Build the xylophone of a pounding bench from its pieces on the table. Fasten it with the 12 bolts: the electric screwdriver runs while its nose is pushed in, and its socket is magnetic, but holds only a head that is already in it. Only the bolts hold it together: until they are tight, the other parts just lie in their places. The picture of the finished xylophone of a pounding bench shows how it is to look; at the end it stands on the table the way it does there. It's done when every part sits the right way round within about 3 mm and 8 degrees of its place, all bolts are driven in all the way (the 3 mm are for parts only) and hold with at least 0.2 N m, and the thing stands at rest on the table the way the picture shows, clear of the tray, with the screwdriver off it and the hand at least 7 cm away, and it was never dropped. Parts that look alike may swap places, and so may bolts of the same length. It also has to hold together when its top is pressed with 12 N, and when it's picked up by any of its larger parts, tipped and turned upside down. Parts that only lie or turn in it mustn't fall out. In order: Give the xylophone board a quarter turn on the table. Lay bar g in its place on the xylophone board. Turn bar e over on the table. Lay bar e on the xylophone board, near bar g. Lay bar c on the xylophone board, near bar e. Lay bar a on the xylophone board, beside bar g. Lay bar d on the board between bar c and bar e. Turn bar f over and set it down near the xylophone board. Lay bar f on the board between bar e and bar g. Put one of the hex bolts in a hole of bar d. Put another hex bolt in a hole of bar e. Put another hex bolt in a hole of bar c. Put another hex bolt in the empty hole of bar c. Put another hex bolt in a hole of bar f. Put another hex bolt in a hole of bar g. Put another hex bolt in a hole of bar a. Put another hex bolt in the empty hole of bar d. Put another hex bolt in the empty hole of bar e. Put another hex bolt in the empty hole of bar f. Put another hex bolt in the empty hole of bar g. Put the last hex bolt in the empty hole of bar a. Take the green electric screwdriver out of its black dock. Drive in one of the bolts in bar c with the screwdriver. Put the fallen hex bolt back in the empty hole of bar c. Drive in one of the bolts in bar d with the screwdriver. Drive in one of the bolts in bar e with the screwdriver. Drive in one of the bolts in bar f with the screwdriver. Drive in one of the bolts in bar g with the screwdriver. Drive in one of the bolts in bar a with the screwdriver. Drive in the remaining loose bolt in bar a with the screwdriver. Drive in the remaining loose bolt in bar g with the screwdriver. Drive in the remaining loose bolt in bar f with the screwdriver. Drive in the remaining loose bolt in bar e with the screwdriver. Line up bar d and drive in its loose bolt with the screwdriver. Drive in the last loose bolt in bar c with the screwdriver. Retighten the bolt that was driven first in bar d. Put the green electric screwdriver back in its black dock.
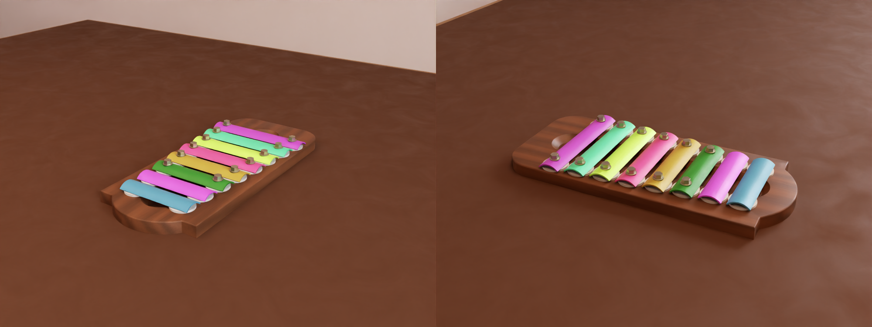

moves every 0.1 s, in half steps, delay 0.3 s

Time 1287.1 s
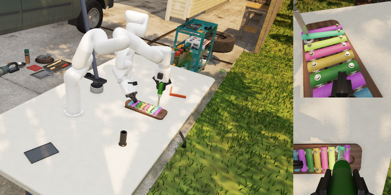C529 R549706654504600504591499458035e449621616 L509741659558556442430499429000e489614740

hold
hold
hold
hold
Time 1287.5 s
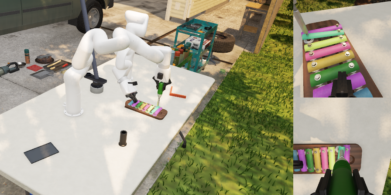C529 R549706654504600504591499458035e449621616 L509741659558556442430499429000e489614740

hold
hold
hold
hold
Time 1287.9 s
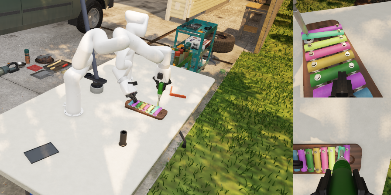C529 R549706654504600504591499458035e449621616 L509741659558556442430499429000e489614740

hold
hold
hold
hold
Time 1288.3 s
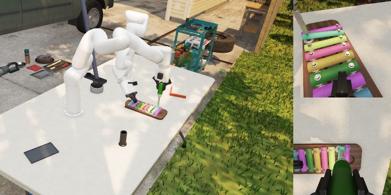C529 R549706654504600504591499458035e449621616 L509741659558556442430499429000e489614740

hold
hold
hold
hold
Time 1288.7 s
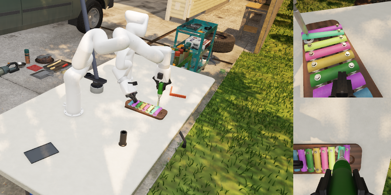C529 R549706654504600504591499458035e449621616 L509741659558556442430499429000e489614740

hold
hold
hold
hold
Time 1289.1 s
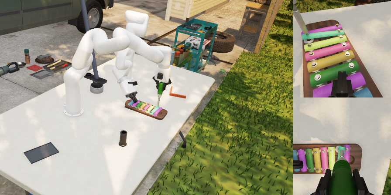C529 R549706654504600504591499458035e449621616 L509741659558556442429499429000e489614740

hold
hold
hold
hold
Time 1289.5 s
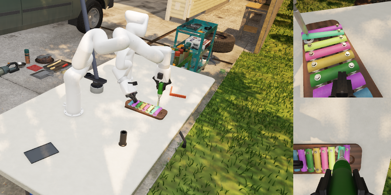C529 R549706654504600504591499458035e449621616 L509741659558556442429499429000e489614740

hold
hold
hold
hold
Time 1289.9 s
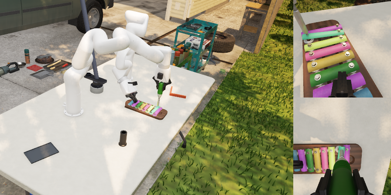C529 R549706654504600504591499458035e449621616 L509741659558556442429499429000e489614740

hold
hold
hold
hold
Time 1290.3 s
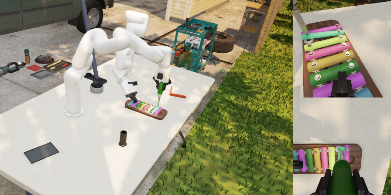C529 R549706654504600504591499458035e449621616 L509741659558556442429499429000e489614740

hold
hold
hold
hold
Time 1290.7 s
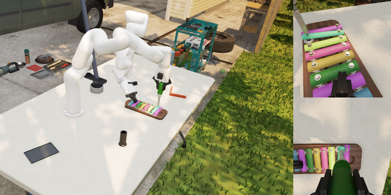C529 R549706654504600504591499458035e449621616 L509741659558556442429499429000e489614740

hold
hold
hold
hold
